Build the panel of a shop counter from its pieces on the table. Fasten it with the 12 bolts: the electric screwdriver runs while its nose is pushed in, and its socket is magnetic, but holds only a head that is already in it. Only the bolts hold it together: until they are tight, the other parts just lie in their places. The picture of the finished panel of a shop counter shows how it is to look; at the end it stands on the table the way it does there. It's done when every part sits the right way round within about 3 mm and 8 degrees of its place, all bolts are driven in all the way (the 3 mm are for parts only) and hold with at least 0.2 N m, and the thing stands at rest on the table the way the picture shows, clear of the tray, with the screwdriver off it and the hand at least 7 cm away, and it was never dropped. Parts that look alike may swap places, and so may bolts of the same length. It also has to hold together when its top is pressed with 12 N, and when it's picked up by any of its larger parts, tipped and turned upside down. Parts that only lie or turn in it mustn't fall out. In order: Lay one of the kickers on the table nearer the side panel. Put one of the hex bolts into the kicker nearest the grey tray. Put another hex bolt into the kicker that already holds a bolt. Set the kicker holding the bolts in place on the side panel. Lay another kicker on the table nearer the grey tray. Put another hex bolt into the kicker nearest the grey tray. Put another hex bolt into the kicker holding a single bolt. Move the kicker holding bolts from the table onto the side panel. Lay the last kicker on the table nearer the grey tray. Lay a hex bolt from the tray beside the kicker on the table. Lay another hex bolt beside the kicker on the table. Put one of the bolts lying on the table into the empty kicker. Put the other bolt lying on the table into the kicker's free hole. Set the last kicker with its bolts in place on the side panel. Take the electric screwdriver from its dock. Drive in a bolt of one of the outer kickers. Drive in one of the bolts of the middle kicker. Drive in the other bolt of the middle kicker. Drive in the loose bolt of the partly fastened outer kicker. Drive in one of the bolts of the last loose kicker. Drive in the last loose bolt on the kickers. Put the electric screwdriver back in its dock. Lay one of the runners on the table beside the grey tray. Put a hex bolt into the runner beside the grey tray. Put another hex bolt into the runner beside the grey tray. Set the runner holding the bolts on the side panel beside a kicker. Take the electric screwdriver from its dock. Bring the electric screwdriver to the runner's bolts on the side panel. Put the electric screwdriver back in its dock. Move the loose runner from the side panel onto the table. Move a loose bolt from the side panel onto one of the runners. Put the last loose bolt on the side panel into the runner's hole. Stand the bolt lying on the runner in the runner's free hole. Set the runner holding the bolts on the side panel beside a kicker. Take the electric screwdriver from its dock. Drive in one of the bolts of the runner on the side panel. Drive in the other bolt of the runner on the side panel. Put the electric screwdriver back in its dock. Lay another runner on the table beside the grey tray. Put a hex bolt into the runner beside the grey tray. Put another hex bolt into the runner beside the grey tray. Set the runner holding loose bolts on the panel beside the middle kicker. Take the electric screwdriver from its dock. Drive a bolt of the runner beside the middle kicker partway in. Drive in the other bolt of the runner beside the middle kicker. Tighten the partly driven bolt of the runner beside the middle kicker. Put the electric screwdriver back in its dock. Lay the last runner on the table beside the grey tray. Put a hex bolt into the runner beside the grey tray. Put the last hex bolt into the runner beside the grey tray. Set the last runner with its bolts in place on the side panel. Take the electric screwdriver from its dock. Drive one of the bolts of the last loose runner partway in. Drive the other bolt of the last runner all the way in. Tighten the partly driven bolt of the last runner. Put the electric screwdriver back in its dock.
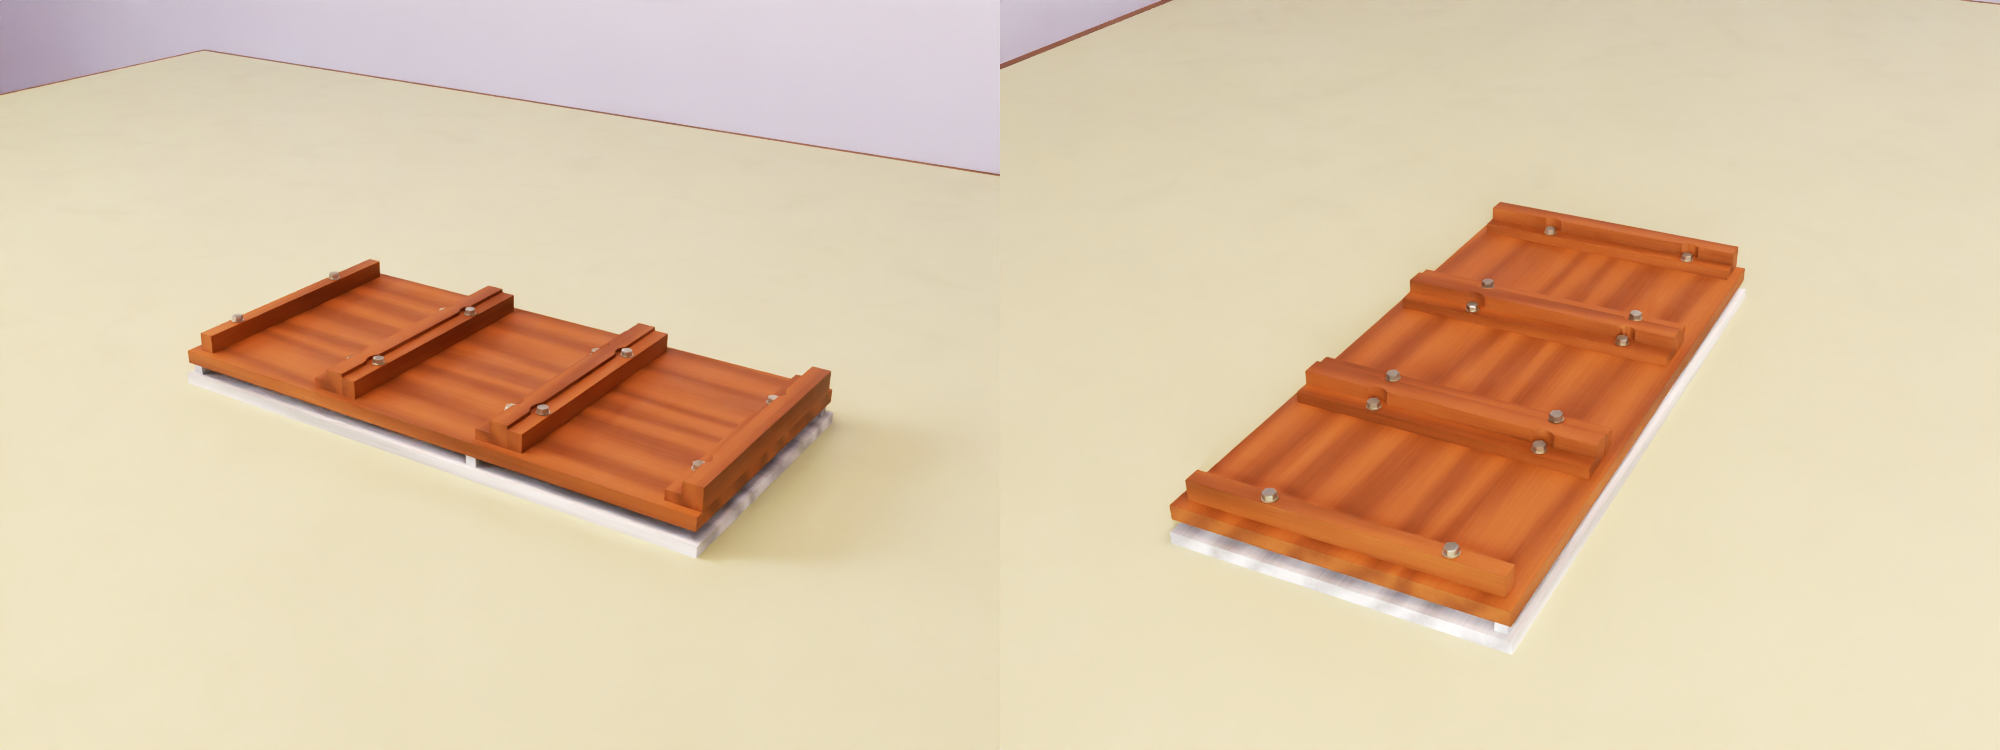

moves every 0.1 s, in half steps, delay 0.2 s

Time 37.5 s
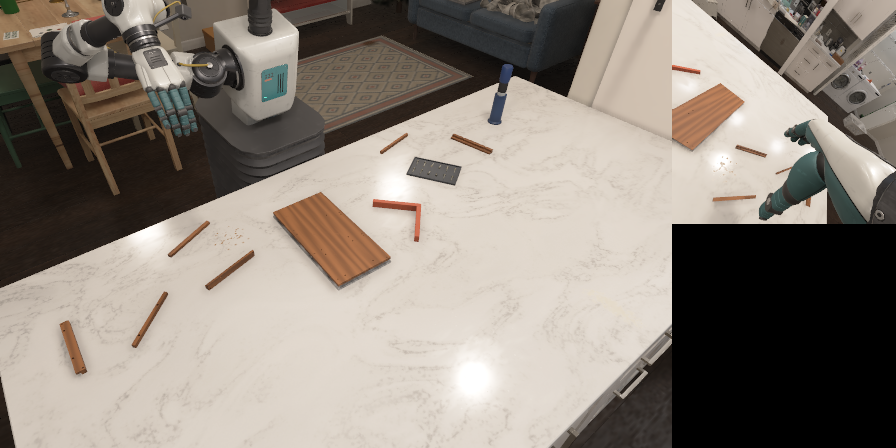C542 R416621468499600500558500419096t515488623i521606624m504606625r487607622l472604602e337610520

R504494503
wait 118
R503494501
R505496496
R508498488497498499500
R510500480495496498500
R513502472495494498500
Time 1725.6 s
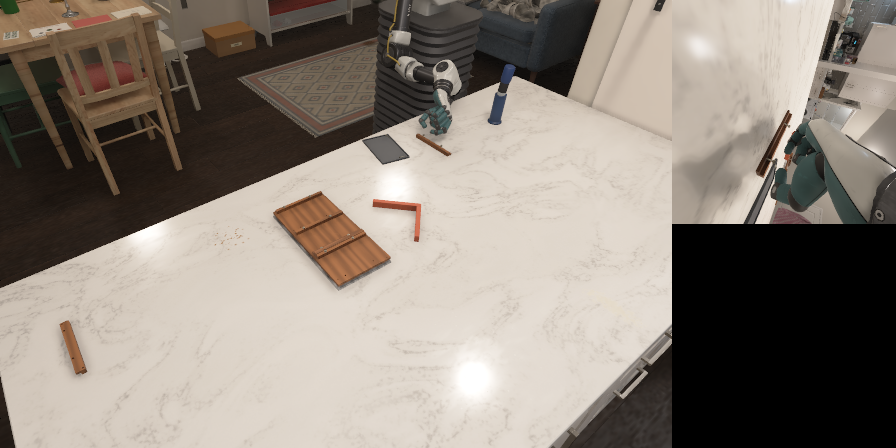C542 R570699587427552456553503415013t517527607i517566608m506544575r490540566l478539559e556683697

R500494504495532476500
R500496504494532474500
R500496504494532477500
R500496504494532477500
R500496504495532476500
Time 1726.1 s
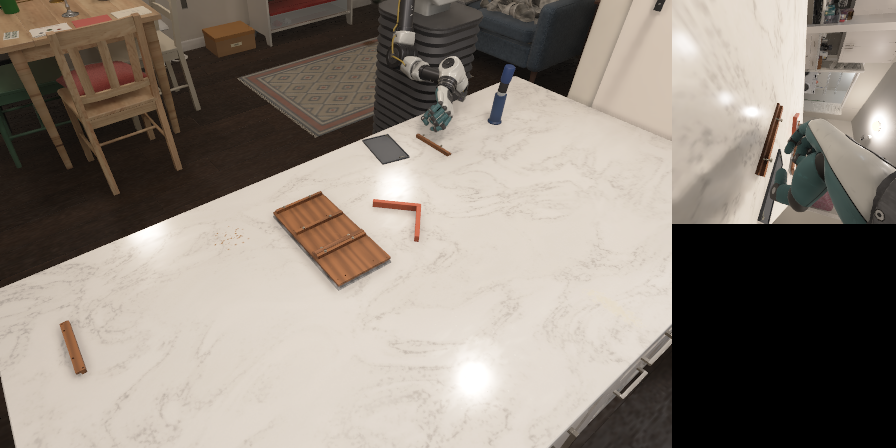C542 R570699588430565471529490405013t517527606i517567608m506544575r490540566l478539559e561682694

R500496504494532474500
R500498504494534474500
R500498504494534477500
R500496504494532477500
R501494506494532477500
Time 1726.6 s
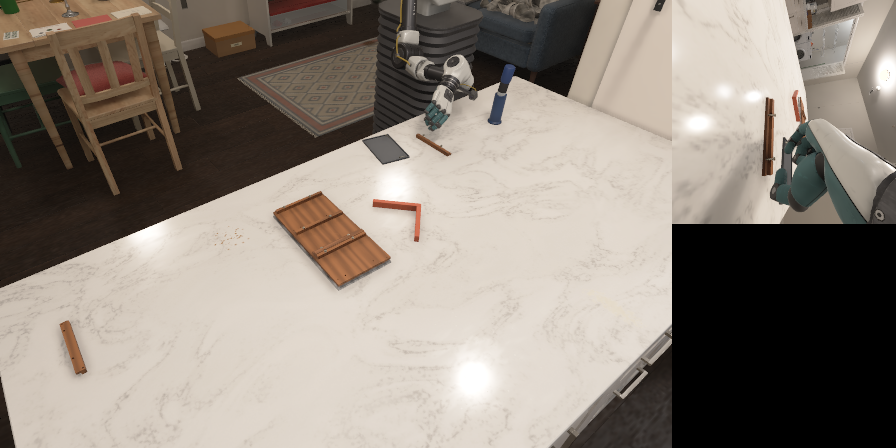C542 R570700589441580488496482402013t517527606i517567608m506544575r490540566l478539559e565680690

R498496505494532474500
R496498506494532474500
R496496506494532474500
R499496507495532476500
R498496505494532477500
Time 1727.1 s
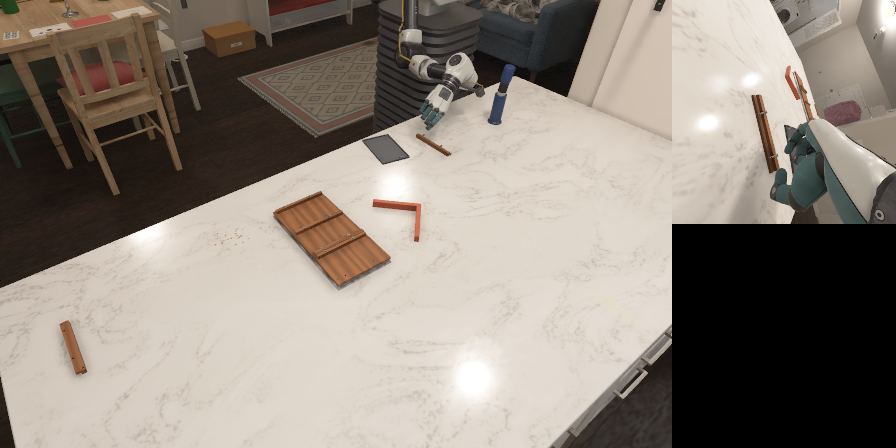C542 R570700591458591498465482408013t517527606i517567608m506544575r490540566l478539559e566678686

R498496505494532477500
R496496506493532475500
R497496508494532474500
R497496508495532476500
R497496508495532476500
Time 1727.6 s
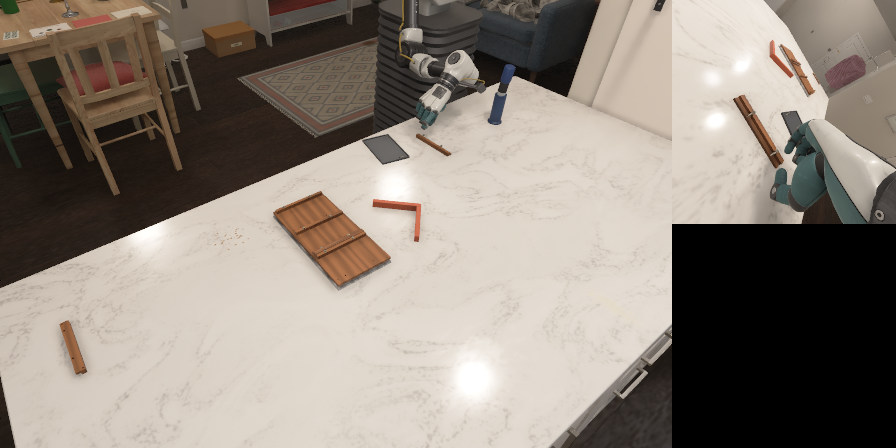C542 R570701592476597501441487420013t517527606i517567608m506544575r490540566l478539559e566676683

R497496508495532476500
R496496506494530477500
R496498506495524480500
R498498505498518486500
R499498503498510492500
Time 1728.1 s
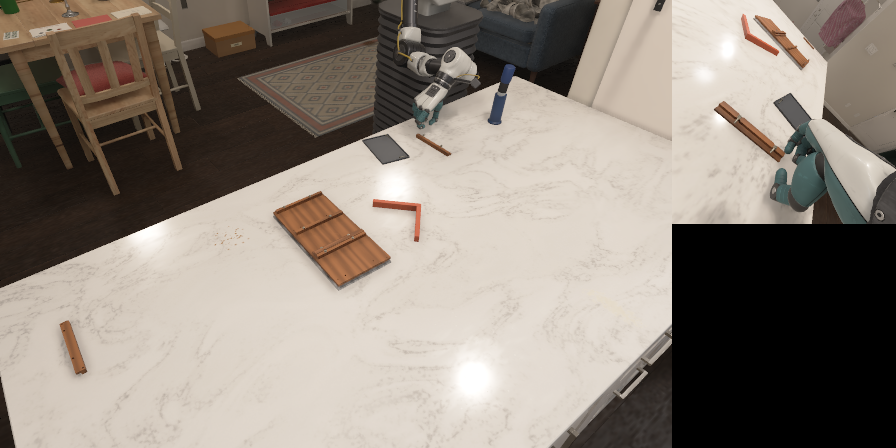C542 R570701593496600501421497439013t517527606i517567608m506544575r490540566l478539559e563675681

hold
R499498503500502500500
hold
hold
hold
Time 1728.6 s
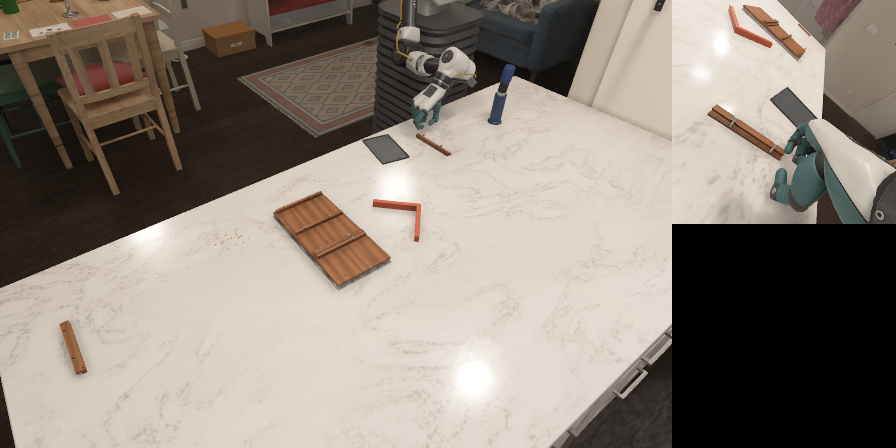C542 R570702593500600501418500443013t517527606i517567608m506544575r490540566l478539559e563674681

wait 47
R501496502t500504500i500496500
R504496494t500502499i500497499m500500499r500500499
R506498484498500501500t500503499i500497498m500500497r500500497l500500498
R511502466t500502499i500497498m500500497l501500497
R513504448497502504500m500500497r500500497
R514504436495502504500i500499500m500500497r500500497l501501498
R513506439495502504500t500501500i500499500m500500497r500500497l500500498
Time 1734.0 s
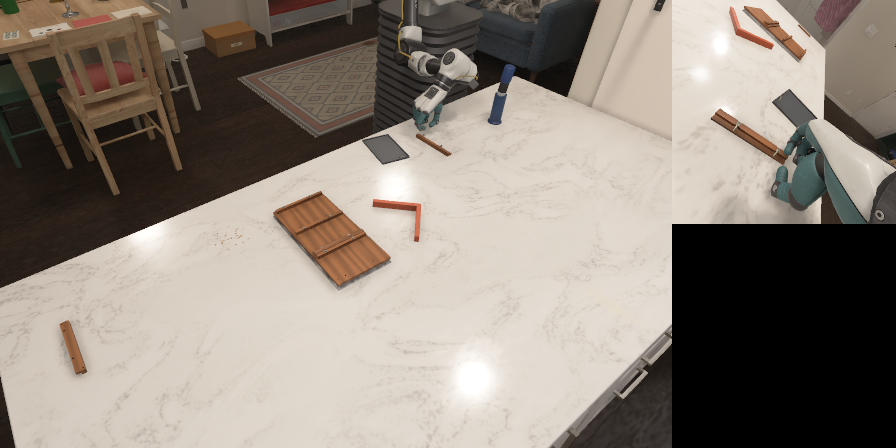C542 R572702586499600500418499443006t517531605i518562606m506544571r490540563l479539557e568671676

R511510453t500502500i500499500m500500497r500501498l500500498
R508512470496500502500i500498500m500500497r500501498l500501498
R505512487496500502500t500499501i499501501m500501504r500500505l500500503
R503510496m500500506r500499505
R501506502m500500503l500500503
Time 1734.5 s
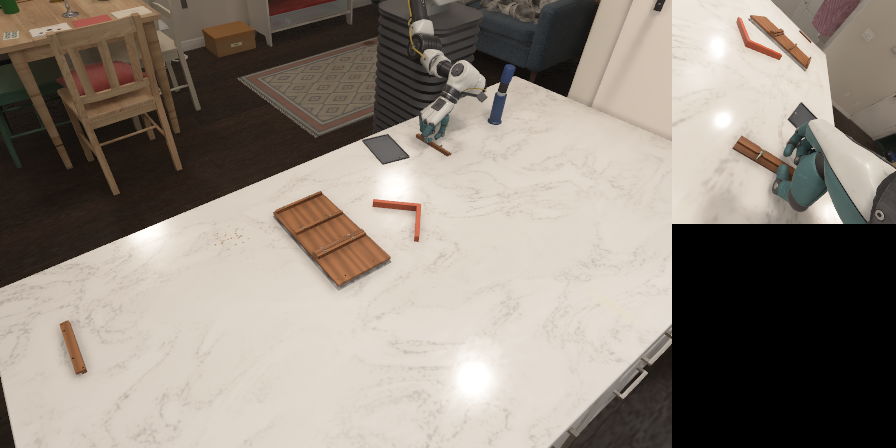C542 R574706575496600498417496444004t517533605i518561607m506544568r490541561l479540555e577664670

R500502504i500501501m500500502r500500502l500500502
Rm500500502
hold
R501496502l500499501
Rt500505500i500495500
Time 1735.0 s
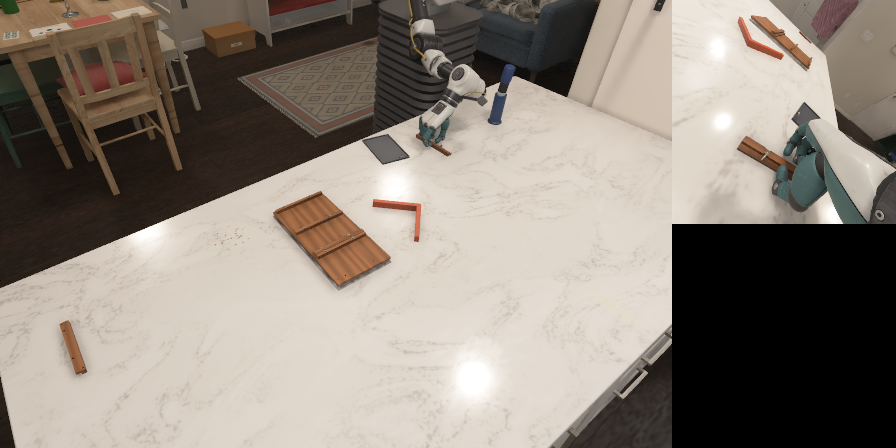C542 R574707575496600497417495444007t517532606i518563608m506543574r490540566l479540559e577664670

hold
Ri500494499
Ri501494499
Ri501495500
Rt500498499i500499499
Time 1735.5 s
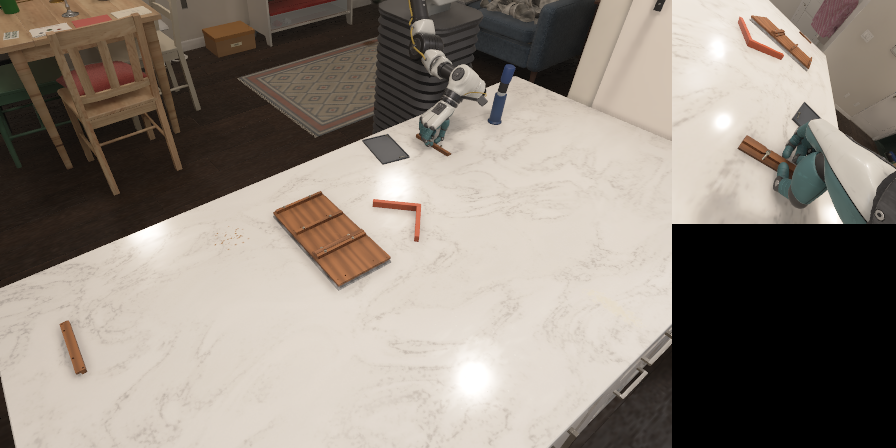C542 R574707575496600497417495444000t517536606i518557608m506543574r490540566l478539559e577664670

Rt501500498i501498498m500500498r500500498l500500498
Rm500500497r500500497l501500497
Rt500503499i500497499m500500497
Rm500500497r500500497l501501497
Rm500500497r500500497
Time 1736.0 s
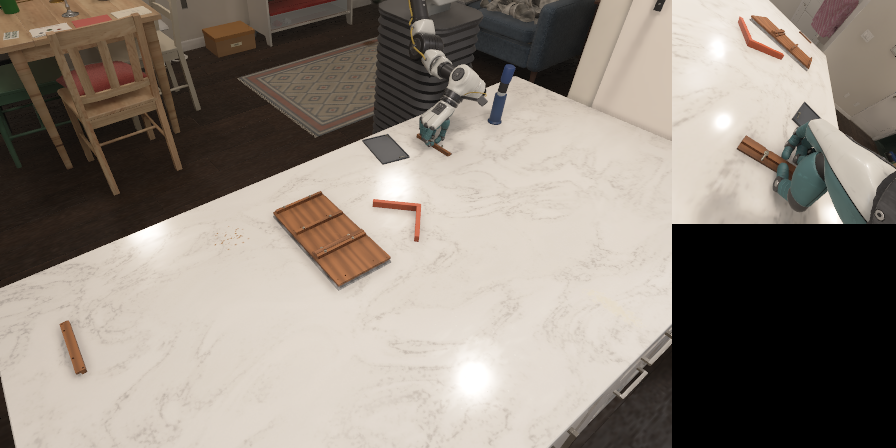C542 R574708575496600497417495444000t518535606i519556607m506544571r490540563l479539557e577664670

Rm500500497
Rm500500497r500501498l500501498
hold
hold
Ri501497498r499501499
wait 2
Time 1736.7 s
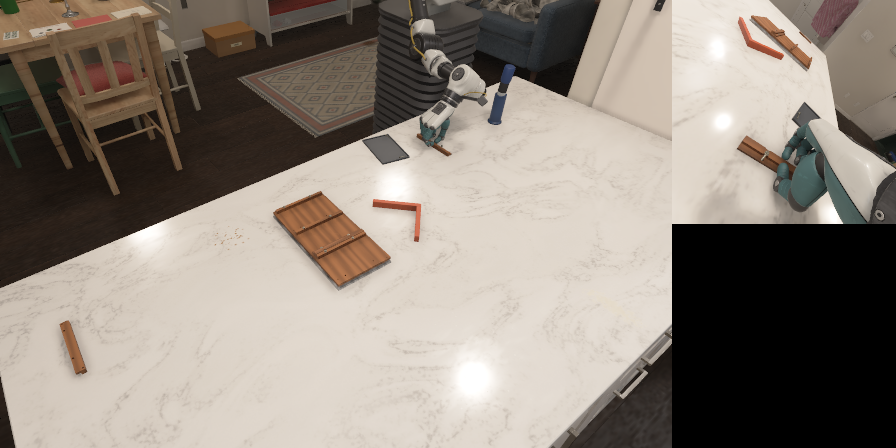C542 R574707575496600497417495444000t517535606i519556608m507544566r491541560l479541553e577664670

hold
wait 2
R500494504
R500492504
R502488504
R503480501i500497499
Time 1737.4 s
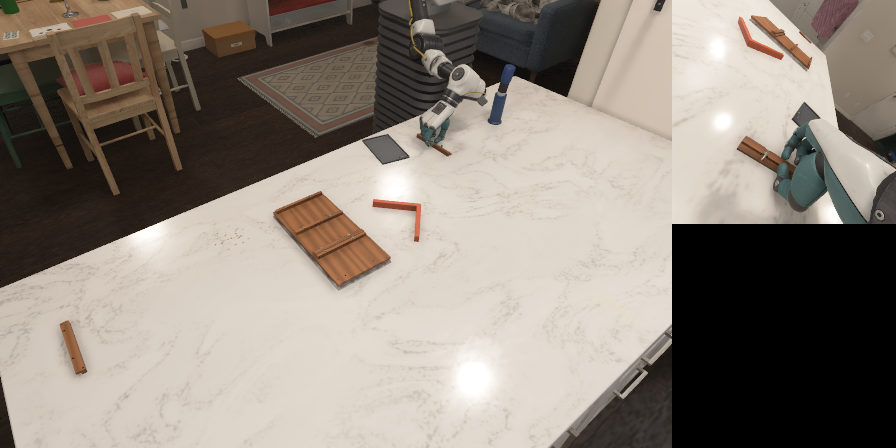C542 R574707575496600497417495444000t517535606i519556608m507544566r490542559l479541553e577664670

R503472501
R501468502t501503499
R499472503
R499478503
R499486503
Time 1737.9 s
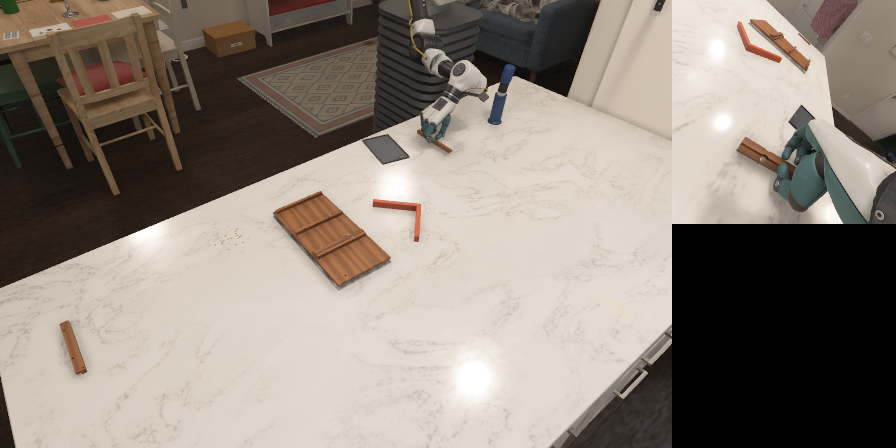C542 R575703575496600497417495444000t517535606i519555608m507544566r490542559l479541553e576663669

R501490502
hold
hold
hold
hold
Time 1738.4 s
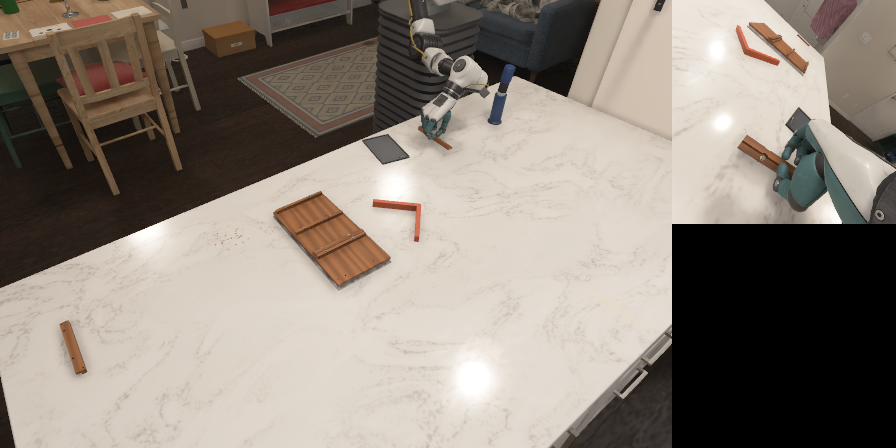C542 R575701575496600497417495444000t518535606i519555608m507544566r490542559l479541553e576663669

hold
hold
hold
hold
hold
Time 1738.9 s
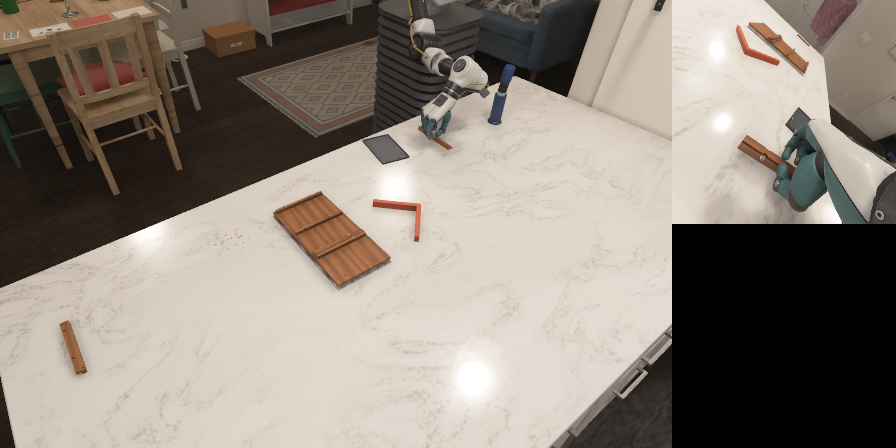C542 R575701575496600497417495444000t518535606i519555608m507544566r490542559l479541553e576663669

hold
hold
hold
Rt500503498
hold
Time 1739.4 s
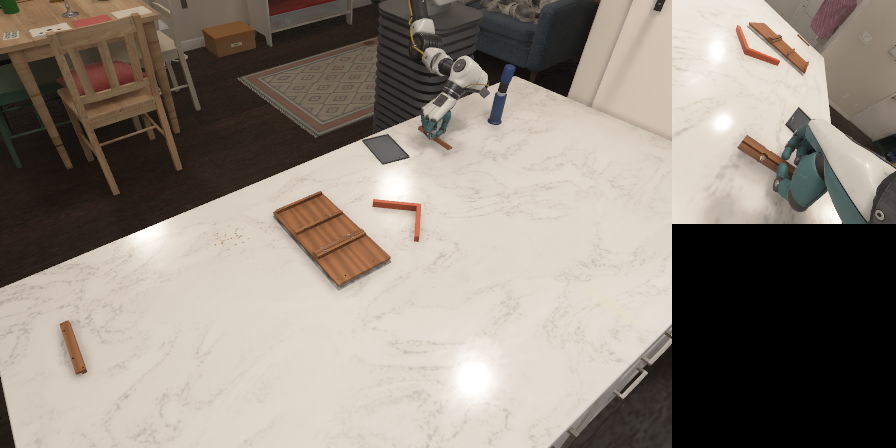C542 R575701575496600497417495444000t518535606i519555608m507544566r490542559l479541553e576663669

hold
hold
hold
hold
hold
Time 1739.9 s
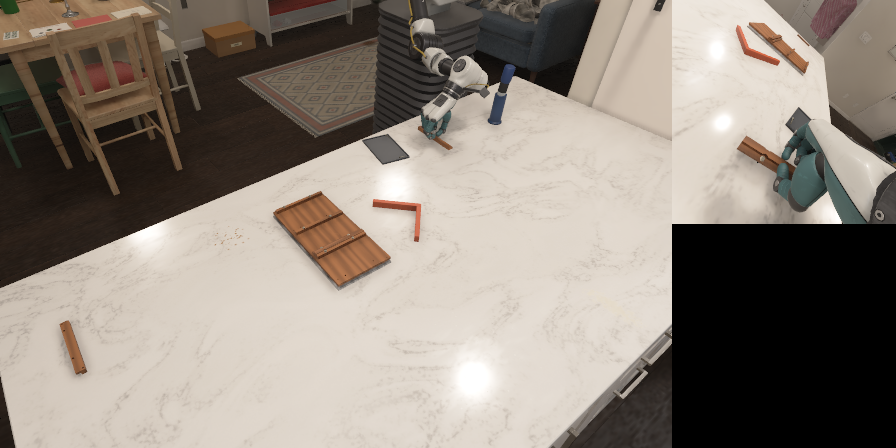C542 R575701575496600497417495444000t517535606i519555608m507544566r490542559l479541553e576663669

hold
hold
hold
hold
Rt500503499
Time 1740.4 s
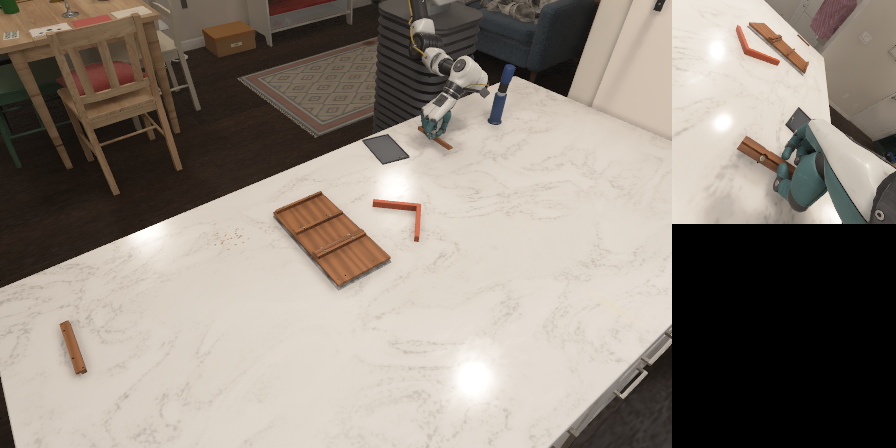C542 R575701575496600497417495444000t517535606i519555608m507544566r490542559l479541553e576663669

hold
hold
Ri501496498
hold
Rt500504498
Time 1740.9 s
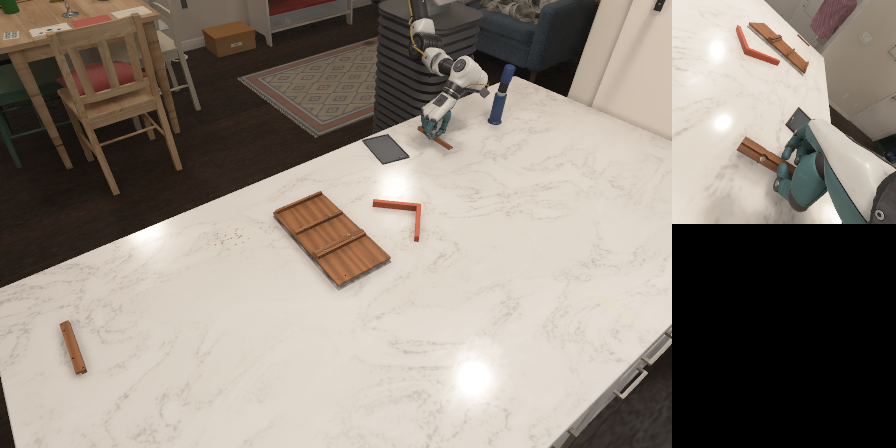C542 R575701575496600497417495444000t517535606i519555608m507544566r490542559l479541553e576663669

hold
hold
hold
hold
hold
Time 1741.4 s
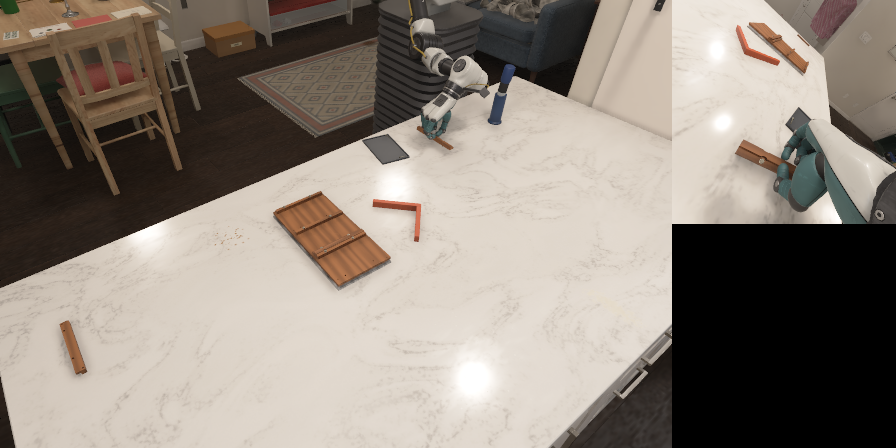C542 R575701575496600497417495444000t517534607i519555608m507544566r490542559l479541553e576663669

Rt501504498
hold
hold
hold
hold
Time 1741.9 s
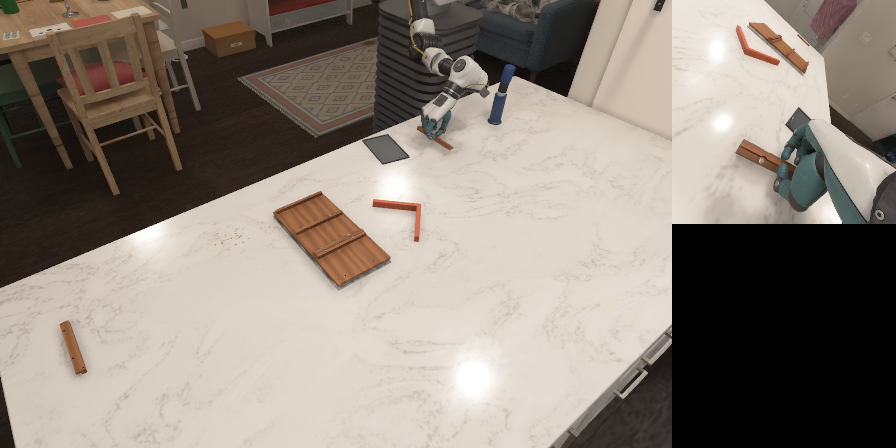C542 R575701575496600497417495444000t517534607i519555608m507544566r490542559l479541553e576663669

hold
Ri500497499
hold
hold
hold
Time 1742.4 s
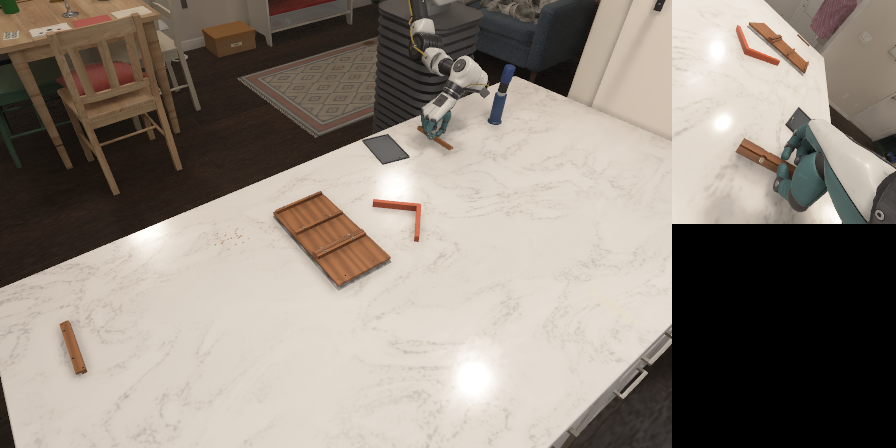C542 R575701575496600497417495444000t517534606i519555608m507544566r490542559l479541553e576663669

hold
hold
hold
hold
R501496502500498500500
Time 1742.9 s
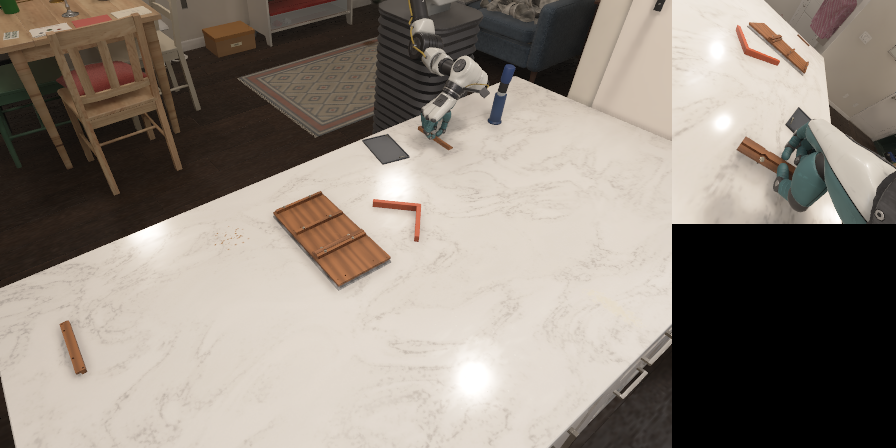C542 R575701575496600497417495444000t517535606i519555608m507544566r490542559l479541553e576663669

R501494502500494500500
R498492501498488501500
R496490500496480500500
R494488501496474500500
R491486500496468500500
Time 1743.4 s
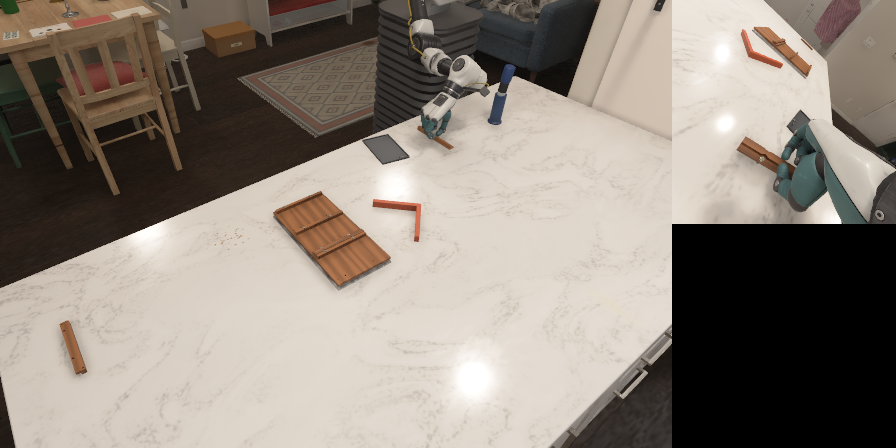C542 R574700575496600496422495438000t517535606i519555608m507544566r490542559l479541553e574665670

R491484500496464500500
R490484498496462500500
R492484497496462500500
R492484497496462500500i501496498
R492486497496462500500
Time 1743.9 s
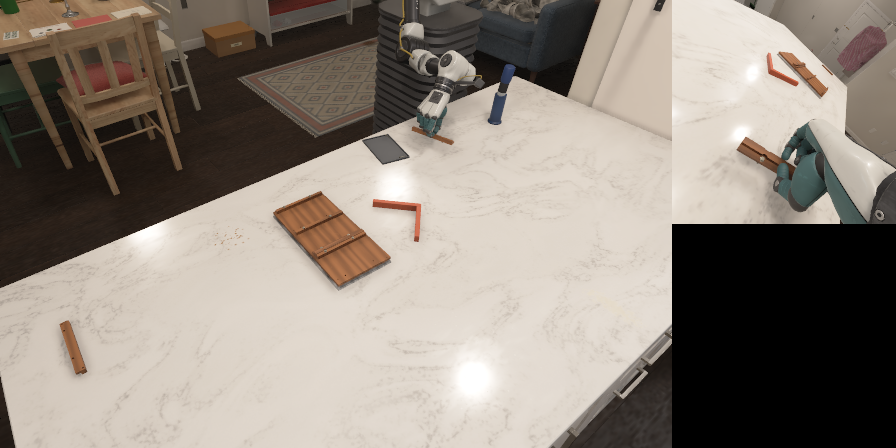C542 R572697573498600492444492418000t517535606i519555608m507544566r490542559l479541553e563669674

R492486497496462500500
R490486498494460501500
R490484498494462501500
R490484498495462498500
R492484497495462498500
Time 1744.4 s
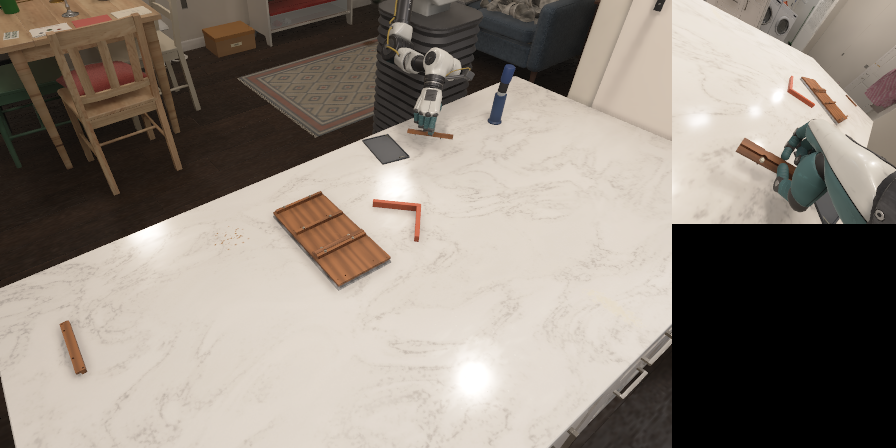C542 R570695572501599487474488404000t517535606i519555608m507544566r490542559l479541553e550669677

R490484498496462500500
R491486500496462500500
R492486497496462500500
R492486497496462500500
R492486497496462500500
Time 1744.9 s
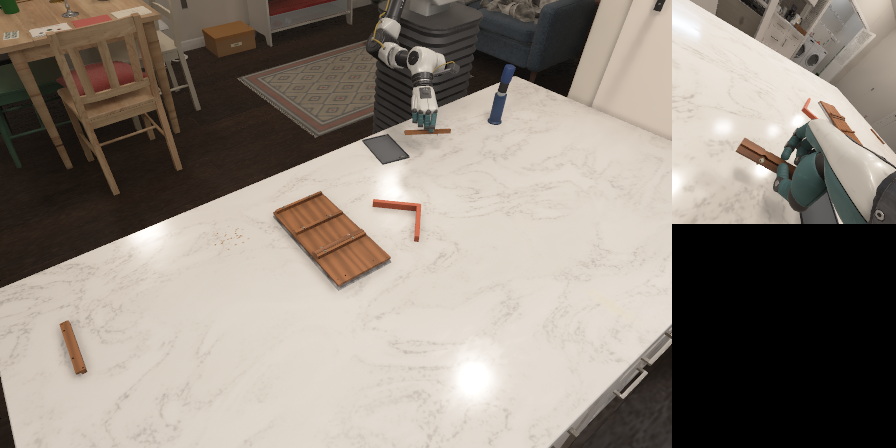C542 R568692570506599485509484402000t517535606i519555608m507544566r490542559l479541553e536664677

R490486498495462498500
R489486496495462498500
R489484496496462500500
R492484497496464500500
R495482498496466500500
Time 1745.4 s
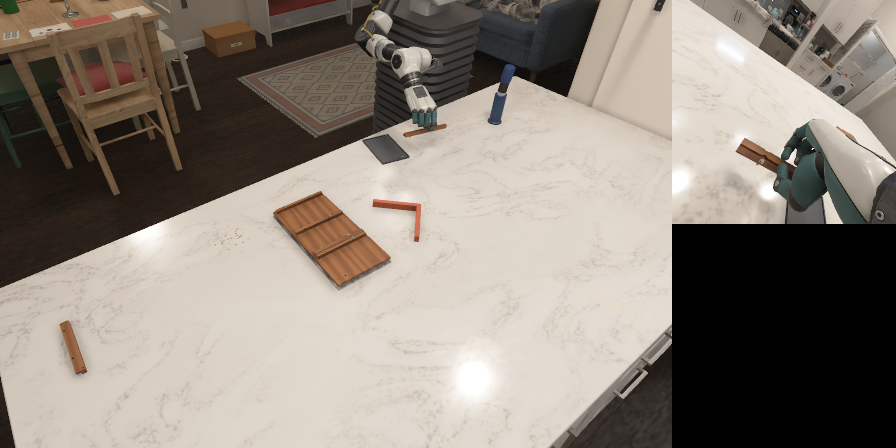C542 R566690569511598484537481409000t517535606i519555608m507544566r490542559l479541553e527656675

R495486498496472500500
R497488499496482500500
R499492503497490499500
hold
R499496503500498500500
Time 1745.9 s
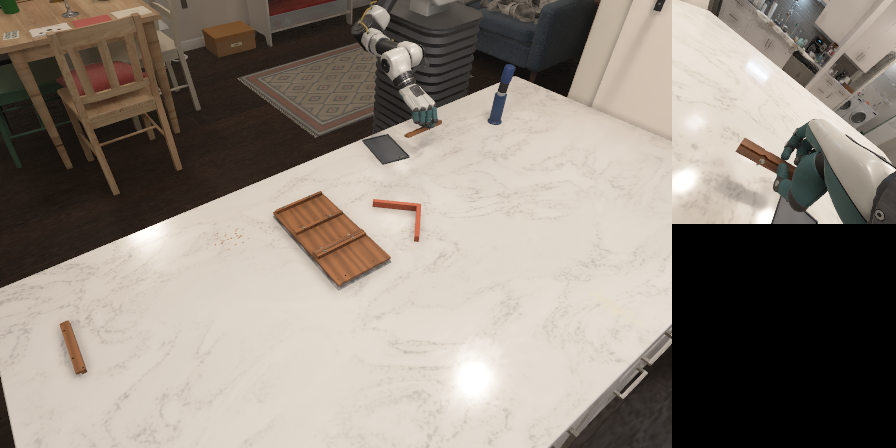C542 R565688568514598483554478419000t517535606i519555608m507544566r490542559l479541553e525651673

hold
hold
hold
hold
hold
hold
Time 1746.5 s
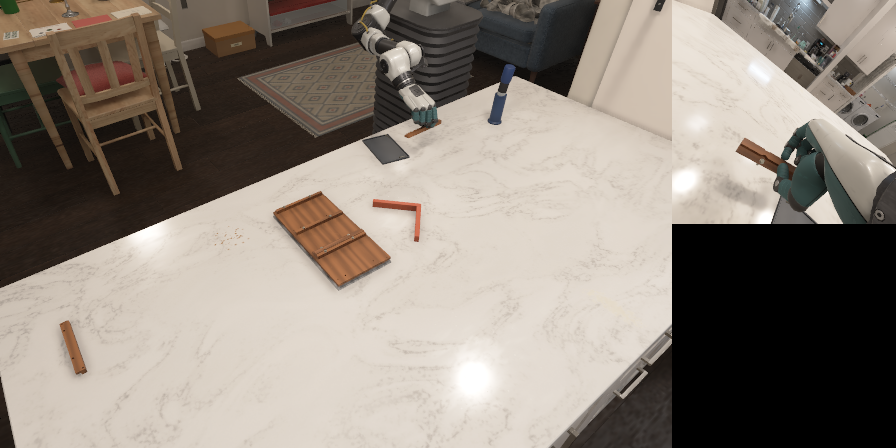C542 R565688568514598483555478420000t517535606i519555608m507544566r490542559l479541553e525651673

B500498500
B501495500
B502490500
B502485500
B503479500
B503474500
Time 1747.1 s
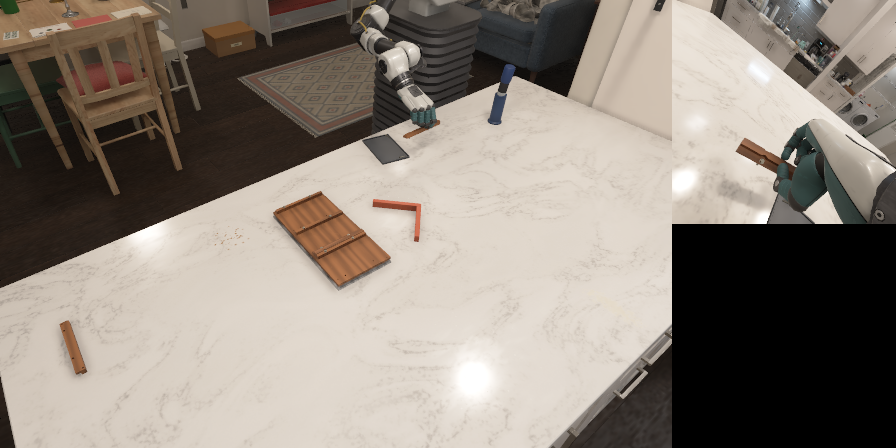C542 R563688565514598483555478420000t517535606i519555608m507544566r490542559l479541553e523651670

B504470500
B505466500
B506462499
B506458499
B506454500
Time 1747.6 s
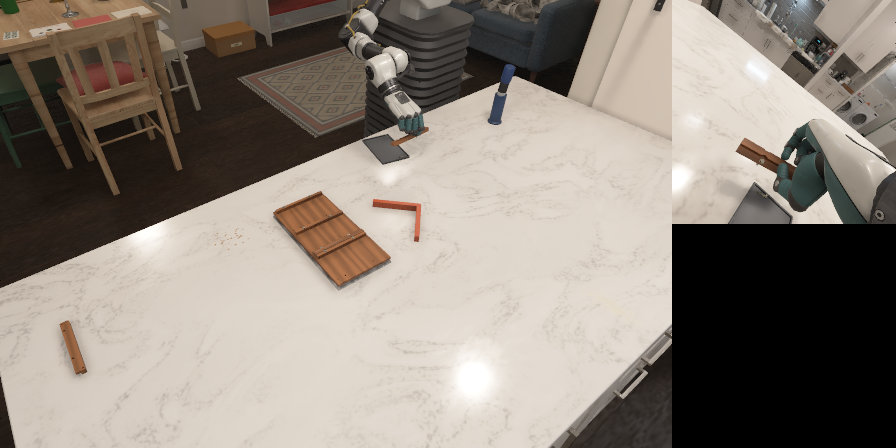C542 R551688554514598483555478419000t517535606i519555608m507544566r490542559l479541553e511651658

B507451500
B507448499
B507446499
B508444500
B509442500
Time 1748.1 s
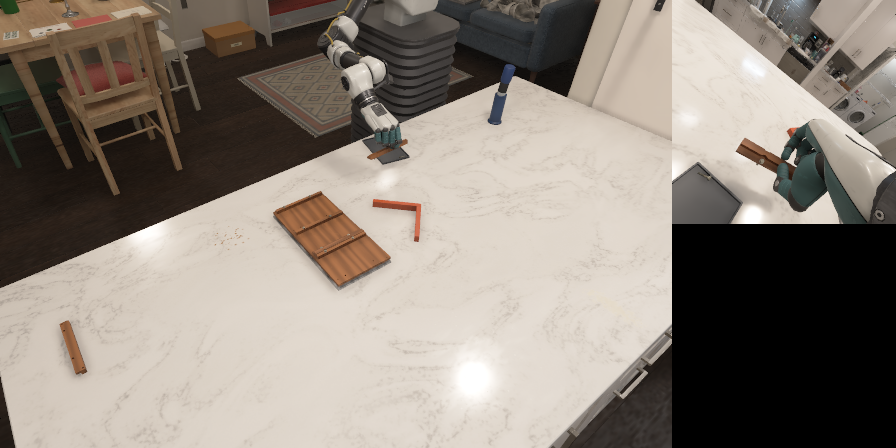C542 R531688535514598483555478419000t517535606i519555608m507544566r490542559l479541553e492651640

B508440500
B508438499
B509439499
B509439499
B509439500
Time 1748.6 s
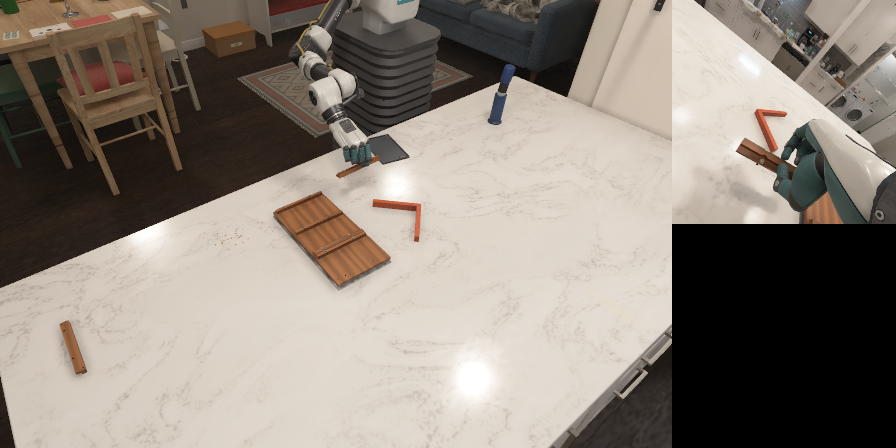C542 R508688513514598483555478419000t517535606i519555608m507544566r490542559l479541553e469651618

B508440500
B508441500
B508443500
B508446499
B507447499
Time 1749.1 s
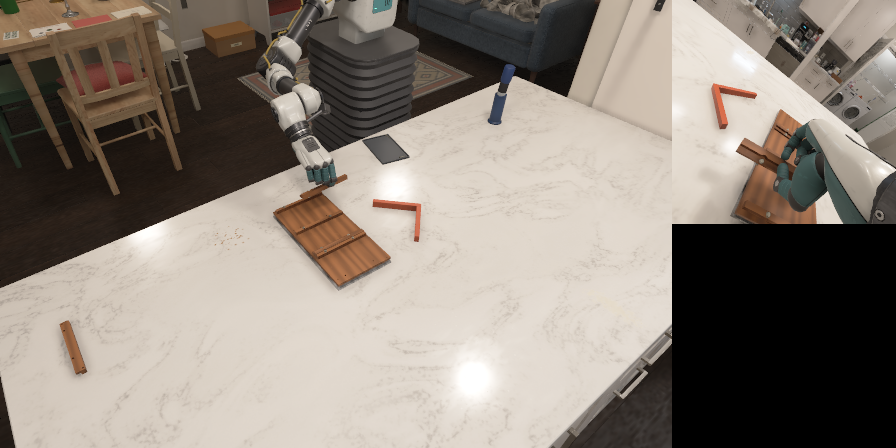C542 R486688491514598483555478419000t517535606i519555608m507544566r490542559l479541553e446651596

B507450500
B507453500
B506457499
B505461499
B505465500
